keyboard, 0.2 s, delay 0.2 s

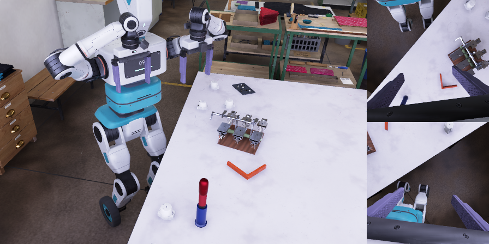R -190 628 1226, 1 100 1, -78 1 -62, 128. L 68 619 1305, 0 100 0, 78 0 62, 128. Base. Camera 1041, 1 55 83, 100 -2 0

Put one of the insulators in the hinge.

R> d11 w3 q2 L> d8 w11 q2 B 4 1 3.2
